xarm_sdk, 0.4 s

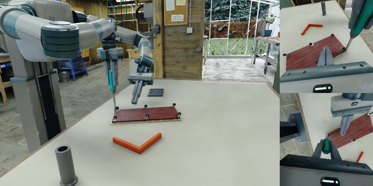R 440 -67 920, 0 0 -100, 96 -28 0, 28. L 540 -49 824, -1 -79 -62, -100 0 2, 2. Base. Camera 882 -897 1156, -33 89 -30, 94 33 -5
right.set_servo_cartesian([440.3, -66.5, 919.6, -179.9, -0.1, 73.6])
right.set_gripper_position(186)
left.set_servo_cartesian([540.3, -49.2, 824.0, 178.5, -51.9, -88.5])
left.set_gripper_position(11)
base.move(0.0, 0.0, 0.0)

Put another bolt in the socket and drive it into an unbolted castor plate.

right.set_servo_cartesian([440.4, -66.8, 917.3, -180.0, 0.0, 73.6])
right.set_gripper_position(1)
left.set_servo_cartesian([539.5, -59.8, 797.5, 179.5, -52.2, -89.6])
left.set_gripper_position(2)
base.move(0.0, 0.1, 0.0)
